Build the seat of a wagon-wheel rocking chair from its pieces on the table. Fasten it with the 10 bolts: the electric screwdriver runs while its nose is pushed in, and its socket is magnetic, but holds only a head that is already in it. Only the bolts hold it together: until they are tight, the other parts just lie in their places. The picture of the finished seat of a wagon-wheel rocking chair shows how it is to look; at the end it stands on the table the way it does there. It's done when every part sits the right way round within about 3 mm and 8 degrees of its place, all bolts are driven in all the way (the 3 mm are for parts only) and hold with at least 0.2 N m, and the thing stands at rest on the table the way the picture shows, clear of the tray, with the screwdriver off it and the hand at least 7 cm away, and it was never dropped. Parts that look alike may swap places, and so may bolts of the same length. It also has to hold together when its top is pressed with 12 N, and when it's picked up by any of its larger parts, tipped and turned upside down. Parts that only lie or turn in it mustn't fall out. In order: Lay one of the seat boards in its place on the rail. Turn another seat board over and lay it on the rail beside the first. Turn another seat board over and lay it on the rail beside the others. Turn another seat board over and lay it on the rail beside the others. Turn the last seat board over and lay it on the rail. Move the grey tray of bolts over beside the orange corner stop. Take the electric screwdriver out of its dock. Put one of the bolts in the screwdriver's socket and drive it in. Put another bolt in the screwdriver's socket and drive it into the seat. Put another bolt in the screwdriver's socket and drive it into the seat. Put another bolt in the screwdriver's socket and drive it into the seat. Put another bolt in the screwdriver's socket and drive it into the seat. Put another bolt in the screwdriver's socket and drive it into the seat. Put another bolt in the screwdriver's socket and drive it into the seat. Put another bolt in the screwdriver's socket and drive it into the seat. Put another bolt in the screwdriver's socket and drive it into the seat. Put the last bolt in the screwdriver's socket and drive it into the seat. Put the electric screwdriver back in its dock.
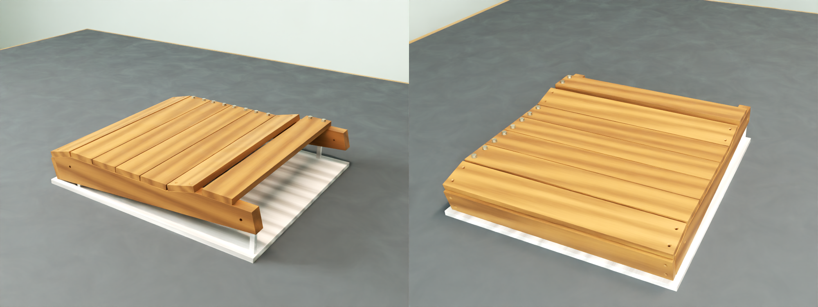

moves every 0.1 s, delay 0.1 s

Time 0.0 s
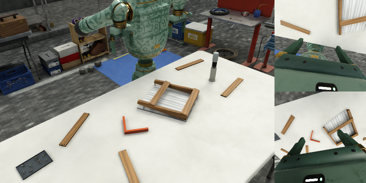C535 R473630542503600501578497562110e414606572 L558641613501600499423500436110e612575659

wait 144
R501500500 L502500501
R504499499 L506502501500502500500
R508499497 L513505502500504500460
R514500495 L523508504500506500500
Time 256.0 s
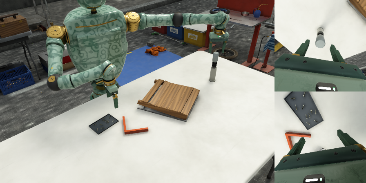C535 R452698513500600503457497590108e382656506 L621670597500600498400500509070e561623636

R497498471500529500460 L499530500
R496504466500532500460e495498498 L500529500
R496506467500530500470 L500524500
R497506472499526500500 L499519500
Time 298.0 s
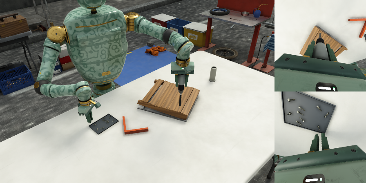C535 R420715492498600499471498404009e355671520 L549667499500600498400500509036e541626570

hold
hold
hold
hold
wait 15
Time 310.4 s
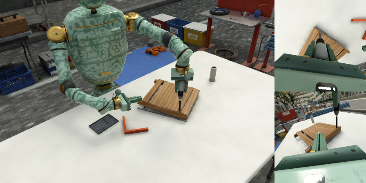C535 R495688505592512538538501408002e388679527 L548676498499600498400500509036e541631570

hold
hold
hold
hold
hold
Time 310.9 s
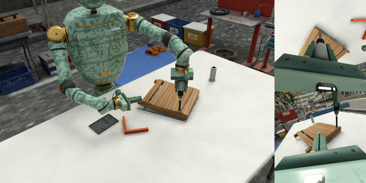C535 R495688505592512538538501408002e388679527 L548675498500600498400500509036e540631570

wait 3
L500496500
L500492500
L497487501
L493482502
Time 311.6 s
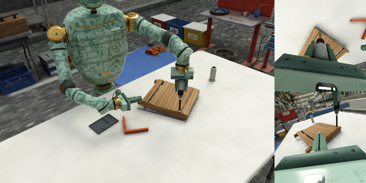C535 R495688505592512538538501408002e388679527 L548674498500600498400500509036e540630570

L486477502
L478475502
L468475503
L459477504
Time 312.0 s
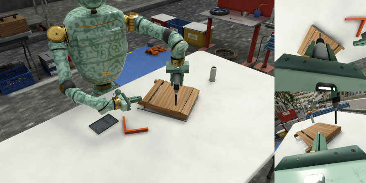C535 R495688505592512538539501408002e388679527 L541664499500600498400500509036e542626570

L454478505
L453479505
L453479505
L452479504
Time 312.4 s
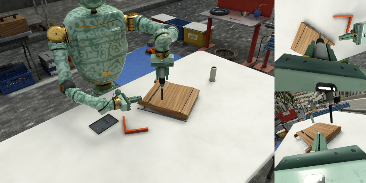C535 R495688505592512538539501408002e388679527 L521655502500600498400500509036e541620570

L454480504
L456482503e488487488
L462487503
L470492503
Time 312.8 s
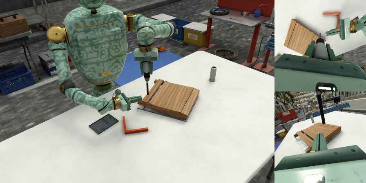C535 R495688505592512538538501408002e388679527 L502648504500600498400500509036e537613565

L480496503
L489499502
L495501501
L499500500
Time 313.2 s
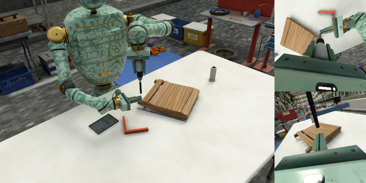C535 R495688505592512538538501408002e387679527 L495647505500600498400500509036e534611563

hold
hold
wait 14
L499499501
L499500501
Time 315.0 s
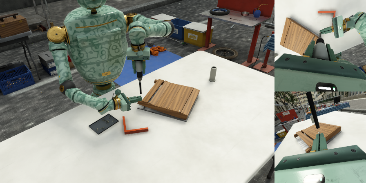C535 R495688505592512538538501408002e387679527 L495647504500600498400500509036e534611563

L499502501
L499505500
L499506500
L499504501
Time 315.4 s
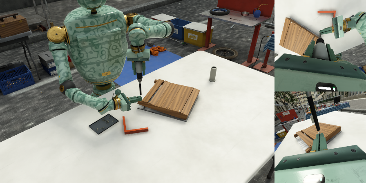C535 R495688505592512538538501408002e387679527 L495650504500600499400500509036e534612563

L499503501
L499503501
L499503501
L499503501
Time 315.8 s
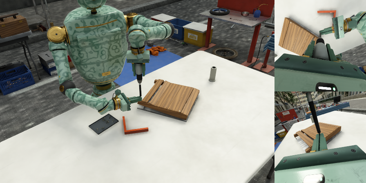C535 R495689505591513538538501408002e387679527 L494651504500600498400500509036e534613563

L500503500
L500503499
hold
L500502500
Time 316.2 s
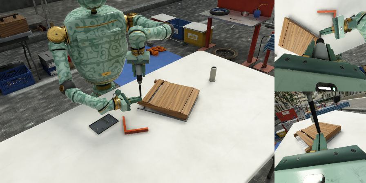C535 R495689505591513538538501408002e387679527 L494652504500600499400500509036e534614562

L501502501
L501502502
R500497501 L500502503
L498502502
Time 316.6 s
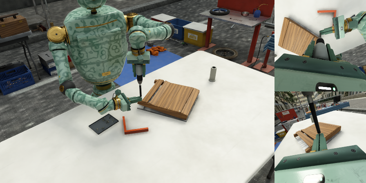C535 R495689505591513538538501408001e387679527 L495652504500600499400500509036e534614563

L497502500
L498503500
L499504500
L499504501
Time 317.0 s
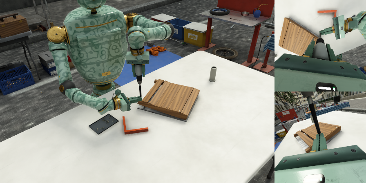C535 R495689505591513538538501408001e387679527 L494653504501600499400501509036e534614562

L499503501
L499503501
L499502501
L499498501
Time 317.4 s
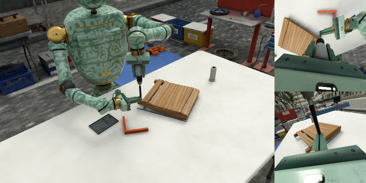C535 R495689505592513538538501408002e387679527 L494653504500600498400500509036e534615563

L499495500
hold
hold
L500499501
hold
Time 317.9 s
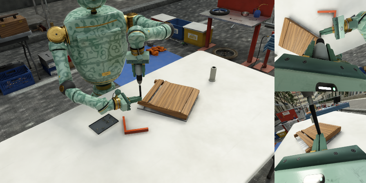C535 R495688505592512538538501408001e387679527 L494652504500600499400501509036e534614562

hold
hold
hold
hold
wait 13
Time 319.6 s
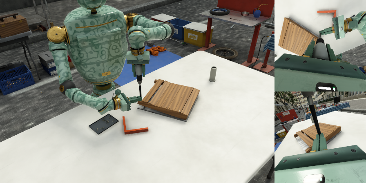C535 R495688505592512538538501408001e387679527 L494652504500600498400500509036e534614563

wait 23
R500500501500500500515
R500500501500500500513
hold
hold
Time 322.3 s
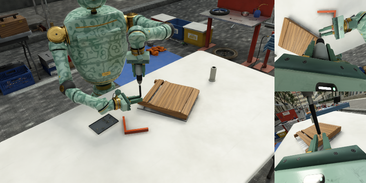C535 R495688505592512538538501408014e388679527 L494652504500600498400500509036e534614563

hold
L499496501
L500492501
R497499499 L504489501
R494499498 L509489500
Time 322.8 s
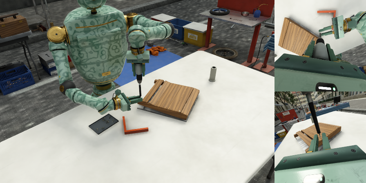C535 R495688505592512538538501408014e388679527 L494651504500600498400500509036e534613563

R488501495496500502500 L518492499
R482502492492499503495 L528498499e508505508
R477505489486498505500 L538506499
R473509487479496507500 L546514498
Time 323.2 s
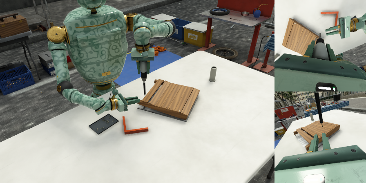C535 R490689503591517538539496408011e383678525 L502648504500600499400500509036e537612565

R470513485474493509500 L550517498
R469515484471491511500 L550518498
R468516484470489512500e484487485 L547518499
R468516484470486513500 L545519499
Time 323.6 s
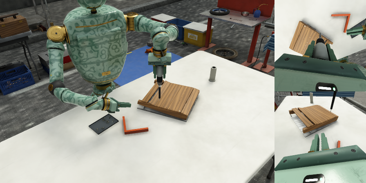C535 R477694497583543534549470418008e373674519 L523656502499600499400499509036e542619570

R468514484472484514500 L539518499e501517503
R467514483473483514500 L531515499
R466514483475482515500 L520511500
R466514483476480516500 L510507500
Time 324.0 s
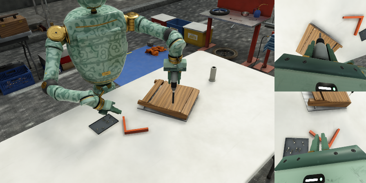C535 R463701490564572526573453450008e368667514 L541664501499600499400499509036e543626571

R466513482478478517500 L504503500
R467512482480477517500
R467512483482477518500
R468513484484477519500
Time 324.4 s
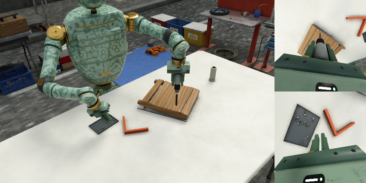C535 R448707482536592514593465492008e366661509 L544667500500600499400500509036e542627572

R473512487488480517500
R478511490491483514500
R485509493494488510500
R492506497497493506500
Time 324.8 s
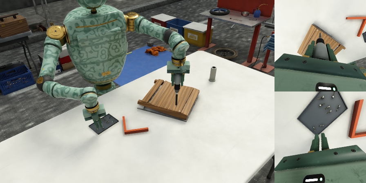C535 R436713476509600503596490526008e367658507 L544667500500600498400500509036e542627572

R497503500498497503500
R499501501 L500499501
hold
hold
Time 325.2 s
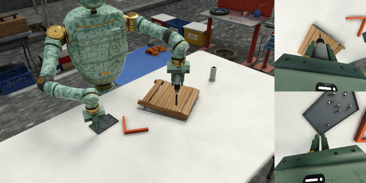C535 R434715475503600500594497533008e368658507 L544667500500600498400500509036e542627572

hold
hold
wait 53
R499501501
R498504504 L499501501
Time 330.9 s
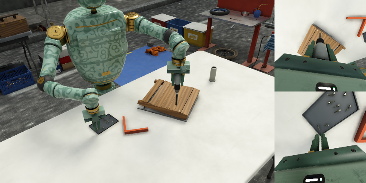C535 R434715476503600500595497532008e368658507 L544667501500600498400500509036e542628572

R497507507 L499505501
R497510507500501500500 L500508501
R497511506 L500509501
R498508505 L500507501
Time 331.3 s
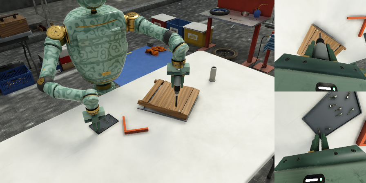C535 R433719478503600500595497532008e367660508 L544670501500600499400500509036e542629572

R499504502 L500504501
R500503501 L501504501
R500502501500500500503 L501503501
R500501500500500500503 L498501502
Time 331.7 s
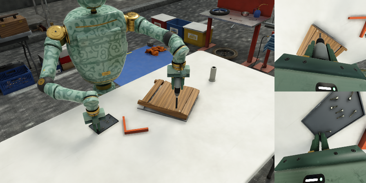C535 R433721479503600500595497532009e367661509 L544672501500600498400500509036e542631572

R499501501500500500495 L496500502
R499501504e500504503 L497500499
R500501507 L499500497
R499501508 L502500499
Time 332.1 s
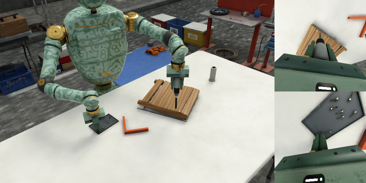C535 R432721479503600500595497532003e366662510 L543672501500600499400500509036e542631572

R498500508 L503501501
R497499507 L500501503
R497499505 L497501502
L499498499
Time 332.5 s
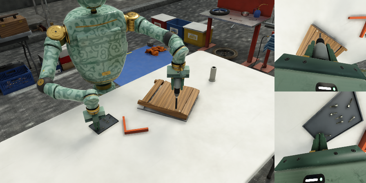C535 R432721482503600500595497532003e365662510 L544673501500600498400500509036e542631573

R500500500500500500505 L501498498
L501498502
R501500499 L500499504
R500501500 L500500502
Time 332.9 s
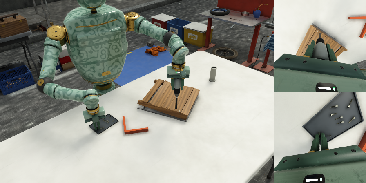C535 R432722482503600500595497531006e365662510 L544673501500600498400500509036e542631572

R500503500 L499500499
hold
hold
hold
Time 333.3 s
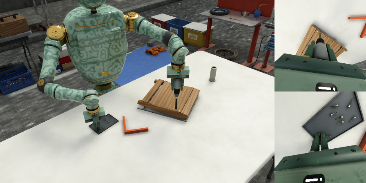C535 R432722482503600500595497532007e365663511 L544674501500600498400500509036e542632572

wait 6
R499501500500500500503
R499501500500500500503 L500500500
R499501500500500500497 L500502500
L500504500
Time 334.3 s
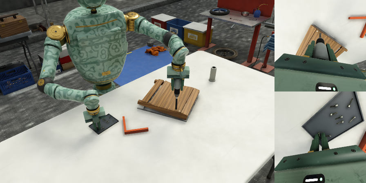C535 R432722482503600500595497532002e365663510 L544674501500600498400500509036e542632572

R500500501500500500495 L500505500
L500506501
L500506501
hold
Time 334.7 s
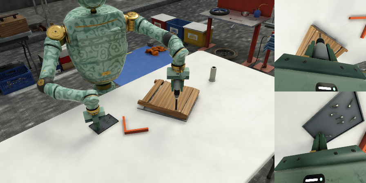C535 R432722482503600500595497532002e365663510 L544676501500600498400500509036e542632572

hold
R500498500501500500500 L500505500
R500494500501501499500
R504488501502504497500
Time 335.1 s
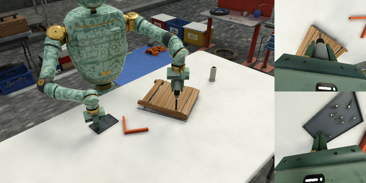C535 R432722482503600501595497531002e365663510 L544676501500600499400500509036e542633572

R509483503504508493500
R516480506507513489500
R524479509510518485500 L500505501
R531479512514522482500
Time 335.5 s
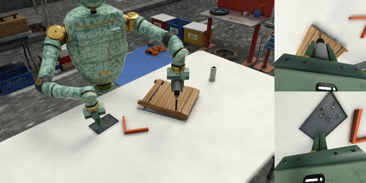C535 R437714484517598506597482515002e363661510 L544676501500600499400500509036e542633572

R535481514518524481500
R538481515521524481500
R539481515522524482500
R538481515524523483500 L500505500
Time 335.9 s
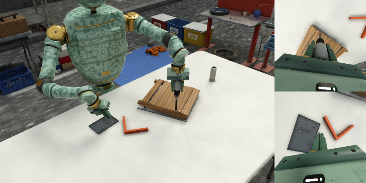C535 R453705490548585520587458473002e364664511 L544676501500600498400500509036e542633572

R538481514526521483500
R538481514528519484500e514518514
R538480514530517485500
R537480514531515486500
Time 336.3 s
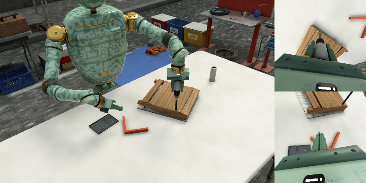C535 R469697495574560531561459432002e368670516 L544676501500600499400500509036e542633572

R536480514532513486500 L500505501
R534484514530510488500
R533489514527507490500
R529493513521504492500
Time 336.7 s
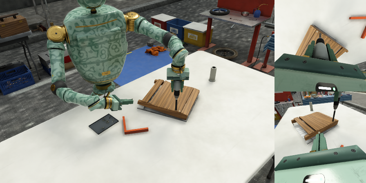C535 R484689501589527537542486410002e377676522 L544676501500600498400500509036e542633572

R524497511515503494500
R517499508508502497500
R511500505503501499500
R505501503
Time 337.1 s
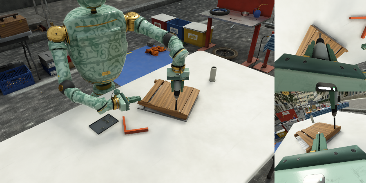C535 R494688505592513538538501407002e386679527 L544676501500600498400500509036e542633572

L500505500
hold
hold
L500505501
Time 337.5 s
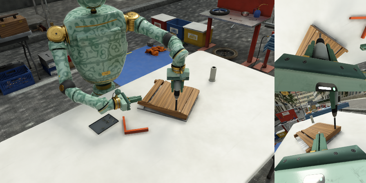C535 R495688505592513538538501407002e387679527 L544677501500600499400500509036e542633572

hold
hold
hold
hold
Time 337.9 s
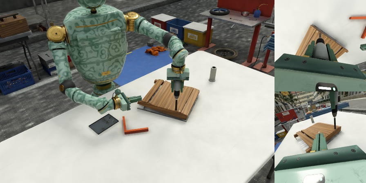C535 R495688505592513538538501407002e387679527 L544677501500600498400500509036e542633573

hold
hold
L501505500
hold
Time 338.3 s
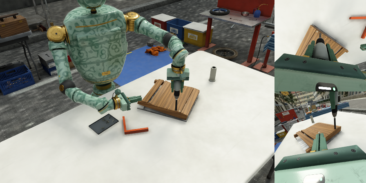C535 R495688505592513538538501407002e387679527 L544677501500600498400500509036e542633573

hold
L500504501
hold
hold
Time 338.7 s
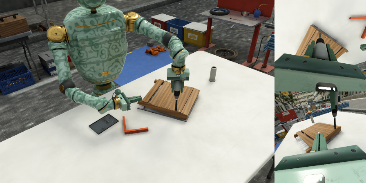C535 R495688505592513538538501407002e387679527 L544677501500600498400500509036e542633572

hold
hold
hold
L500502500
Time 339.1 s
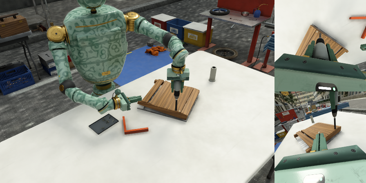C535 R495688505592513538538501407002e387679527 L544677501500600498400500509036e542633573

L500500500
L500499500
L501498500
hold
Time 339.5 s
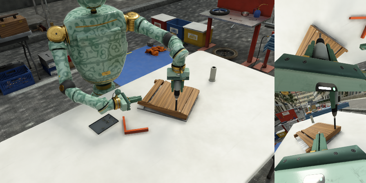C535 R495688505592513538538501407002e387679527 L544676501499600499400500509036e542633572

R500499500 L500498502
L499498502
L499497500
hold
